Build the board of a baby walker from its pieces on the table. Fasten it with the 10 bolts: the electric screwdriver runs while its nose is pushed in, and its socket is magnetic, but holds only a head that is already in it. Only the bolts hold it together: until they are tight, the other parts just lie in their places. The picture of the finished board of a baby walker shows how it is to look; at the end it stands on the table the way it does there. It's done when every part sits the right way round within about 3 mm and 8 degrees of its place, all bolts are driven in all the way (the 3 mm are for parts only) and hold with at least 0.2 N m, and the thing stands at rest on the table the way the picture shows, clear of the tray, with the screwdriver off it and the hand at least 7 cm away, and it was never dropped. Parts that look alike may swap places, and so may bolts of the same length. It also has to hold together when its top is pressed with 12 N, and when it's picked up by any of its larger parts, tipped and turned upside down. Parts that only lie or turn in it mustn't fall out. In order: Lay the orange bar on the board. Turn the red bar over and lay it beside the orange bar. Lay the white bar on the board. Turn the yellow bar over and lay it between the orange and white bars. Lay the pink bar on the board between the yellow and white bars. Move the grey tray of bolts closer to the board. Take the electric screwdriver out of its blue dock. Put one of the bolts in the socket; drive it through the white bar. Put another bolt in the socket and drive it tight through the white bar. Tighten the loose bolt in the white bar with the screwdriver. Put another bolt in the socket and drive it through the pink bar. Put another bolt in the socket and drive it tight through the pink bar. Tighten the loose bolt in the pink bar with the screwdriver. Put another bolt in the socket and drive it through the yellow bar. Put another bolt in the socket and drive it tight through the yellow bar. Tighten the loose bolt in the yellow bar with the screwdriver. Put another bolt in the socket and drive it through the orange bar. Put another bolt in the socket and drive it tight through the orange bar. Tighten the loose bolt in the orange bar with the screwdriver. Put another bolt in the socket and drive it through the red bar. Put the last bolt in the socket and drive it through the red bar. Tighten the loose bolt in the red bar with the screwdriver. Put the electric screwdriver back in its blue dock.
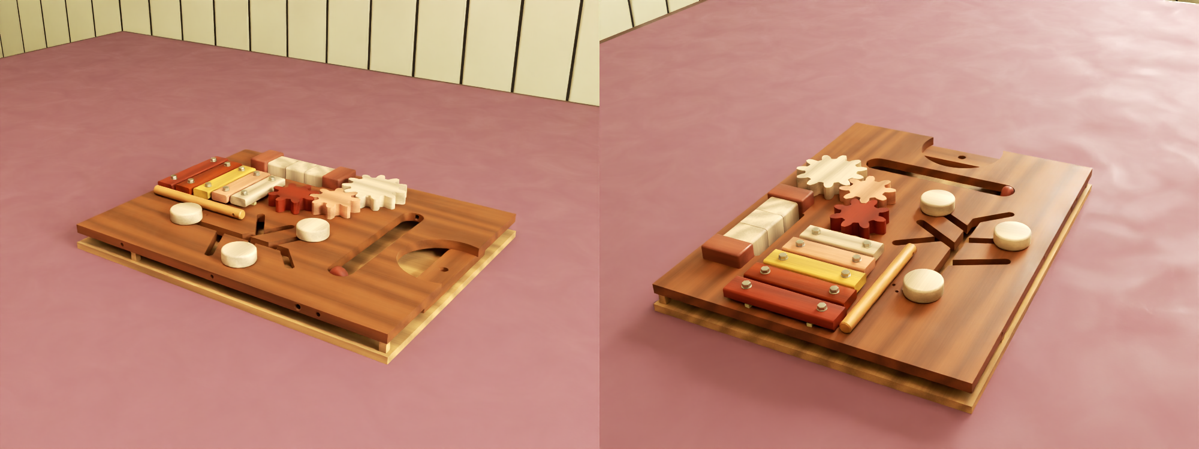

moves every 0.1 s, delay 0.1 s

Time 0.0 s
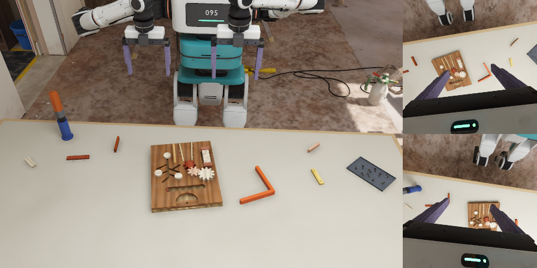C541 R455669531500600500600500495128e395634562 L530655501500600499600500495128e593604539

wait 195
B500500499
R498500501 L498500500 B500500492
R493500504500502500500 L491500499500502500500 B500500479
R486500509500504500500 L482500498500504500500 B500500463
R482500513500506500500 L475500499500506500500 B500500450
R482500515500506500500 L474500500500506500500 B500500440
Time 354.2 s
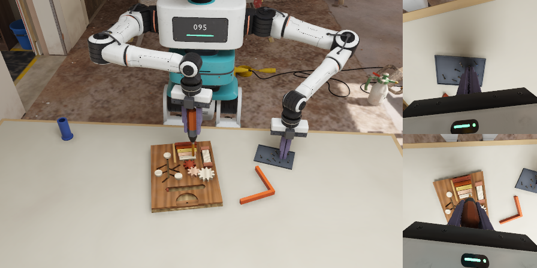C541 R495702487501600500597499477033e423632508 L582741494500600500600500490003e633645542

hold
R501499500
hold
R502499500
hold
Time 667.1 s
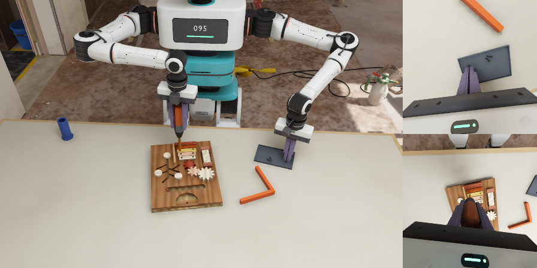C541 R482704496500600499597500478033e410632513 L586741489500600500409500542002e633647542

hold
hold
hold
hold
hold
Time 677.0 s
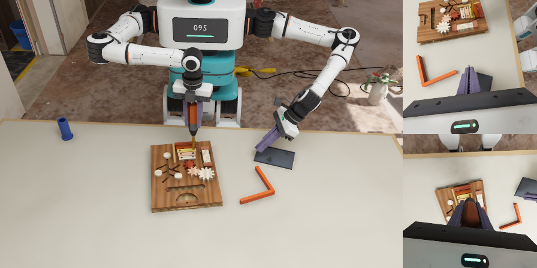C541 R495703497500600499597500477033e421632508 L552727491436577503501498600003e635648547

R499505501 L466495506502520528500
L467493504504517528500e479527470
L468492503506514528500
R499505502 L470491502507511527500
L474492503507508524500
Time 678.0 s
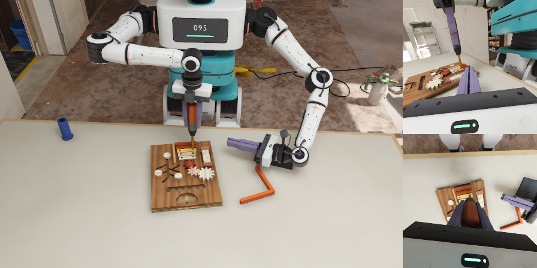C541 R495703498500600500597500477033e421632508 L527721495408507539539499592003e612675527

hold
R498505501
hold
R501506501
hold
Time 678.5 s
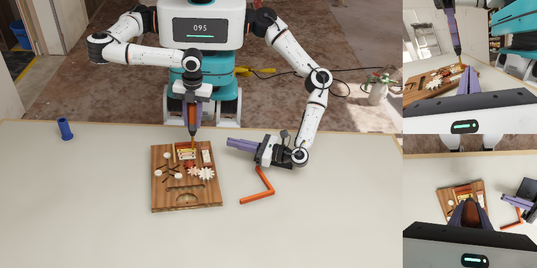C541 R495703497500600500597500477033e421632508 L527721495408507539539499592003e612675527

hold
hold
hold
hold
hold
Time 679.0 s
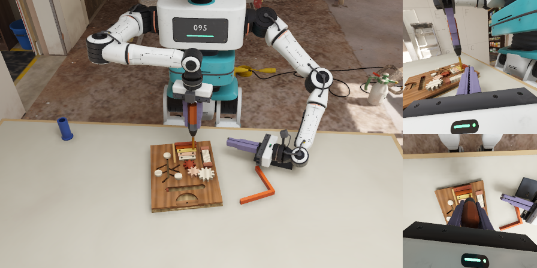C541 R495703497500600499597499477033e421632508 L527721495408507539539499592003e612675527

hold
hold
hold
hold
hold
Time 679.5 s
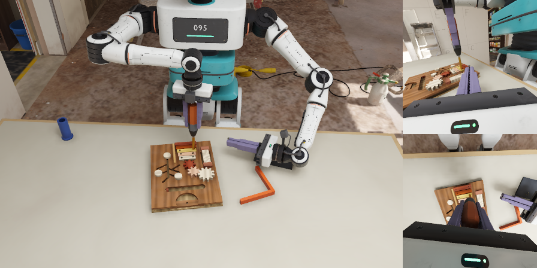C541 R495704497500600499597500477033e421632508 L527721495408507539539499592003e612675527

hold
hold
hold
hold
hold
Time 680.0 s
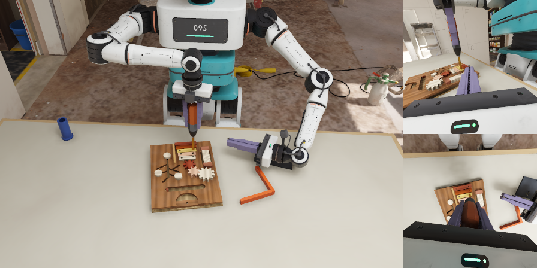C541 R495704497500600499597500477033e421632508 L527721495408507539539499592003e612675527

hold
hold
hold
hold
hold
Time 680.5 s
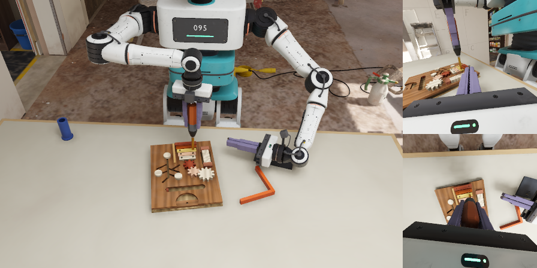C541 R495704497500600499597500477033e421632508 L527721495408507539539499592003e612675527

hold
hold
hold
hold
hold
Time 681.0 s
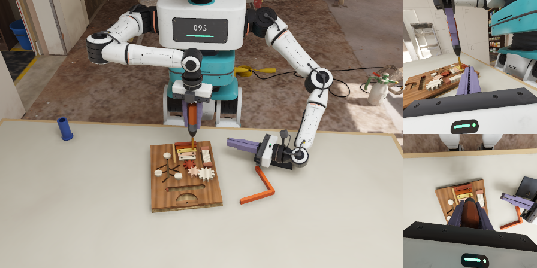C541 R495704497500600500597500477033e421632508 L527721495408507539539499592003e612675527

hold
hold
hold
hold
hold
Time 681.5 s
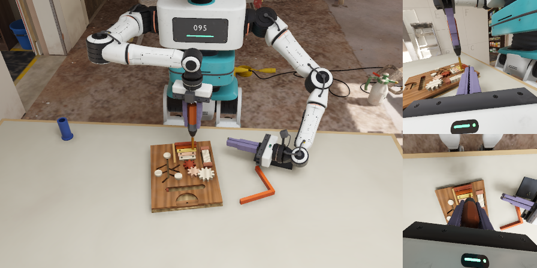C541 R495704497500600500597500477033e421632508 L527721495408507539539499592003e612675527

R500504500
R499503501
R500501502
R501501501
hold
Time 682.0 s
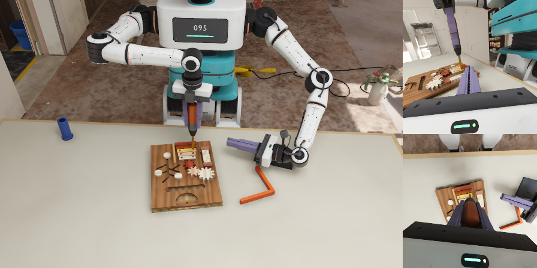C541 R495703497500600500597500477033e421632508 L527721495408507539539499592003e612675527

hold
R500503501
R500505501
R501505501
hold
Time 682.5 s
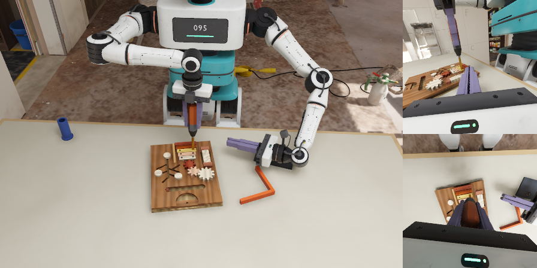C541 R495704497500600499597500477033e421632508 L527721495408507539539499592003e612675527

R501504501
hold
hold
hold
hold
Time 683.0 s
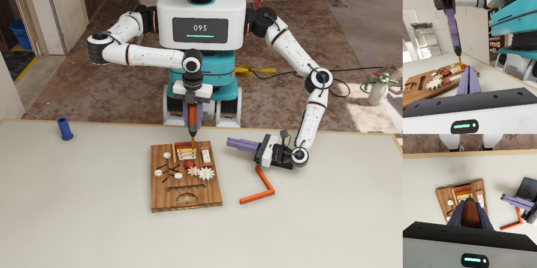C541 R495704497500600499597500477033e422632508 L527721495408507539539499592003e612675527

hold
hold
hold
hold
hold
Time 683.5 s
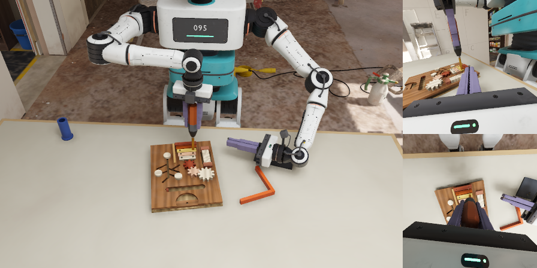C541 R495704497500600499597500477033e422632508 L527721495408507539539499592003e612675527

hold
hold
hold
hold
hold
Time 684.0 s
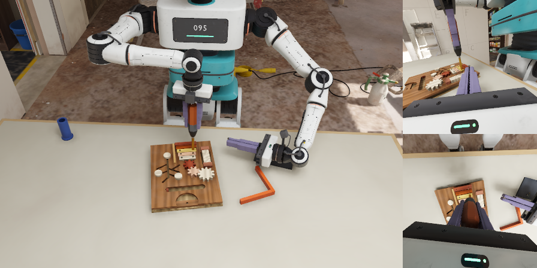C541 R495704497500600499597500477033e422632508 L527721495408507539539499592003e612675527

hold
hold
hold
hold
hold
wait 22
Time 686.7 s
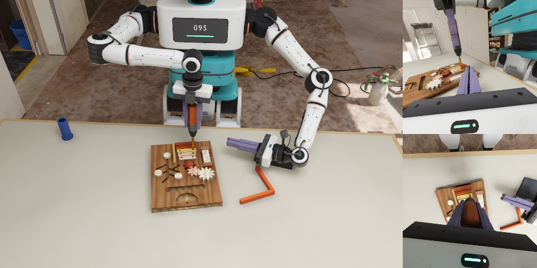C541 R495704497500600499597500477033e422632508 L527721495408507539539499592003e612675527

hold
hold
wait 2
R501502501
R501501500
R500499500
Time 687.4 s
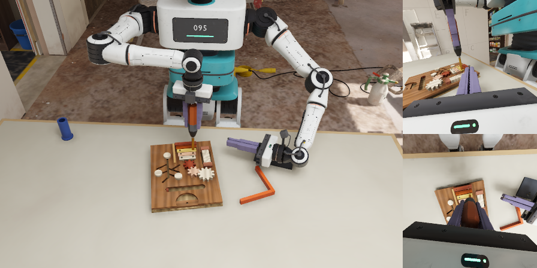C541 R495704497500600499597500477033e422632508 L527721495408507539539499592003e612675527

R500498500500499499500
R500499501500498500500
R501499500500497500500
R501498500500497500500
R500496500
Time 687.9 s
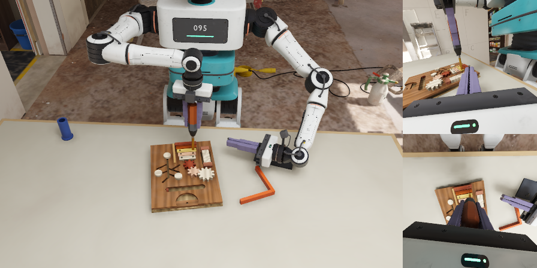C541 R495704497500600500598500480033e422632508 L527721495408507539539499592003e612675527

R500495500500499499500
R500494500
R500495500
hold
hold
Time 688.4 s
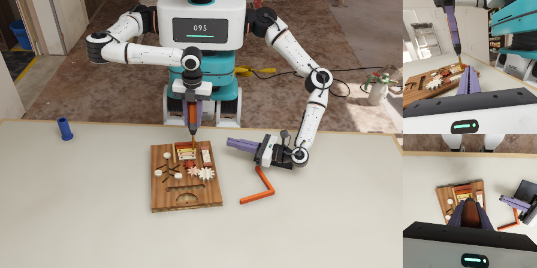C541 R495702497500600500598499482033e421632508 L527721495408507539539499592003e612675527

hold
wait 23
R500497500
R501494500
R503489500
R506484500
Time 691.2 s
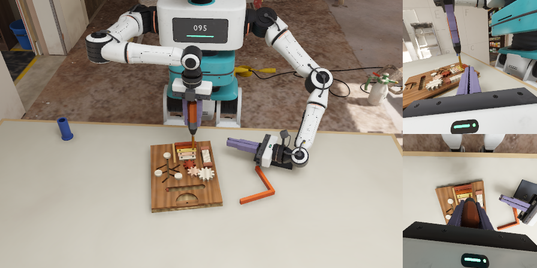C541 R495701497500600500598500482033e421631508 L527721495408507539539499592003e612675527

R513479500
R522477499500501500500
R531477497500502501500
R537478495
R539480495500501500500
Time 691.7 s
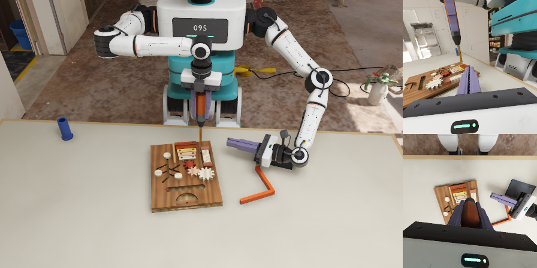C541 R507690496499600500598501480033e436625507 L527721495408507539539499592003e612675527

R539482495500502499500
R535487496
R529491497499501499500
R520495498
R511498499
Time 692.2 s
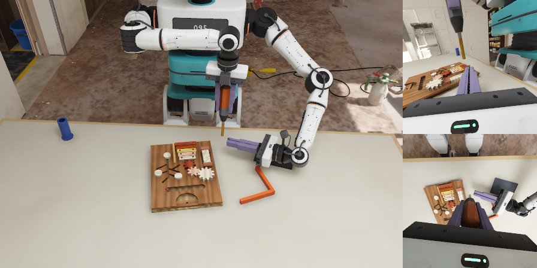C541 R525683494500600500597500477033e453622508 L527721495408507539539499592003e612675527

R504499500
hold
hold
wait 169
R501500501
R502503502
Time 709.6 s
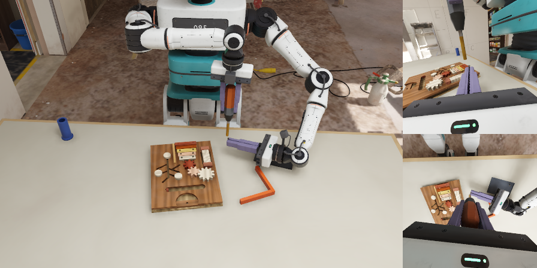C541 R527683494500600500597500477033e454622508 L527721495408507539539499592003e612675527

R503506504
R504508505
R503508504
R501506501
R500504500
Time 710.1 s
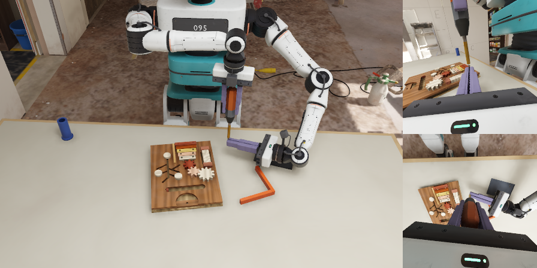C541 R529687496500600500597500477033e455624507 L527721495408507539539499592003e612675527

R500503500
R501503501
R500504501
R500505500 L499497500500500501496
R500505500
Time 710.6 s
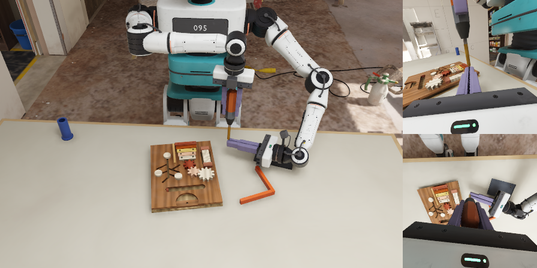C541 R529689496500600500597500477033e455625507 L527721495408508539539499592003e612675527

R500504500
R500504500 L500497500500500501508
R500505500 L500497499500500501508
R500502500
L499497500
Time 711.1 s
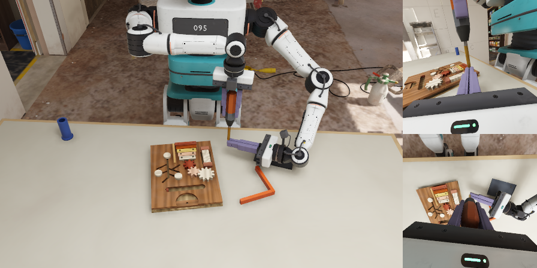C541 R529690496500600500597500478033e455625507 L527721495408509539539499592003e612675527

R499501500 L499497500500500501508
R499500500
R499499499
R500499500 L500498500
R500499500
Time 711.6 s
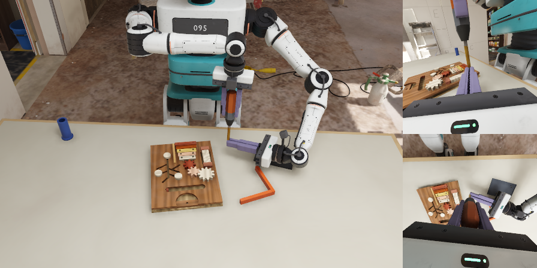C541 R528689495500600500597500478034e455625507 L527721495409508540540500592003e612675527

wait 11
R500500500
hold
hold
hold
hold
hold
L500499500501500501500
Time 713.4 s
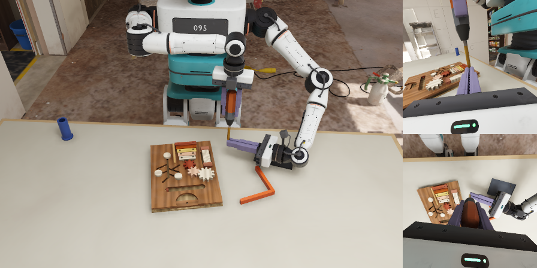C541 R528689495500600500597500477034e455625507 L527721495408508539539499592002e612675527

hold
hold
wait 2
L500499500500500500514
L500499500500500500508
hold
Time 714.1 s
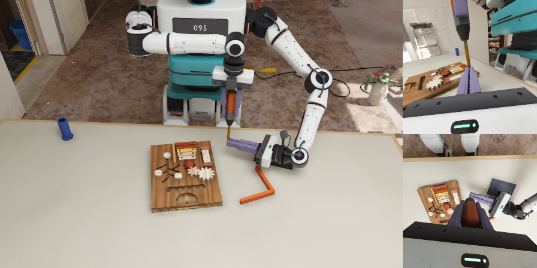C541 R528689495500600500597500477034e455625507 L527721495408508540540499592002e612675527

hold
hold
L500501501500500500497
L501501500
L502501499
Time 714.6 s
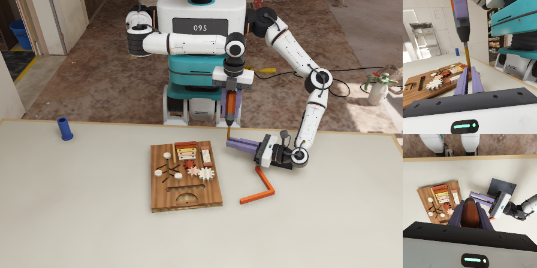C541 R528689495500600500597500477034e455625507 L527721495408507540540499592010e612675527

R499498500 L505500498500499499500
R496498500 L511501496499498496497
R492497501 L516502494497497493510
R484497503e484495499 L520504495495494487500
R475499505 L523507496493491480500e533467520
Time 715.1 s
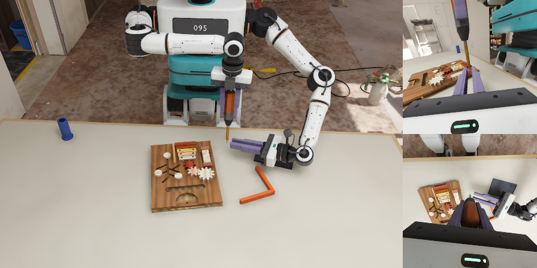C541 R526689496500600500597500477034e450624507 L532721492408516536536499593013e618670530

R465501507 L526510497493489475500
R458503508 L527511497493488472500
R457506508 L529510498494488471500
R459509507 L531508498495488471500
R464510506 L531507497497487471500
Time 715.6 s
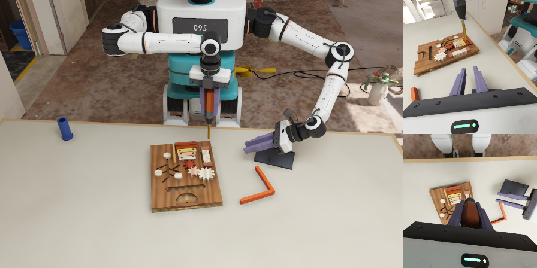C541 R506691499501600500597499478034e428625507 L547727491423562512514499599023e633651544

R472510504 L530506497499487471500
R482509502 L530506498500488471500
R491506501 L531507499501488470500
R497502500 L531509499503487470500
L529511500504487472500
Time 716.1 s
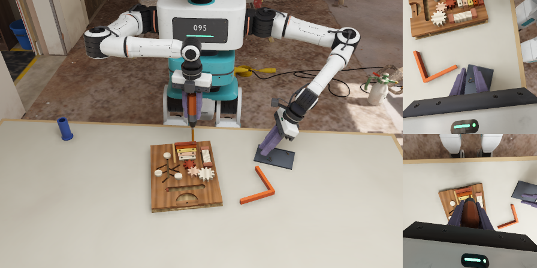C541 R495696501500600500597500478034e420628509 L563730490466594497490500599023e634644545

L524512501504489476500e489498476
R500499500 L518512501503492482500
L511511501502495489500
L506508502501498494500
hold
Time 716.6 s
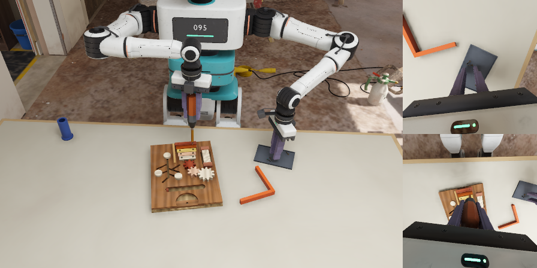C541 R494697501500600500597500477034e420628509 L573737490499600499474500597023e630645536

L500501501
hold
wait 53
R501500501 L499502500
R501502502 L497505500
R501504503 L496507500
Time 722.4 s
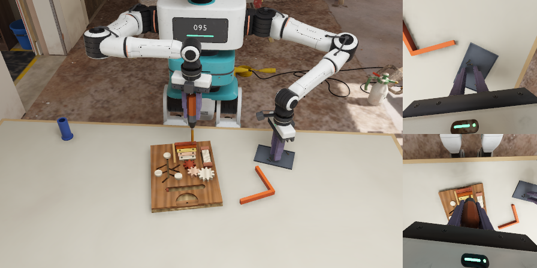C541 R495697501500600500597500477034e420628509 L573738490500600499474501597023e629645535

R501505503 L496507500
R500505502 L498506501
R500504500 L499504501
R500502500 L500503500
R501501501
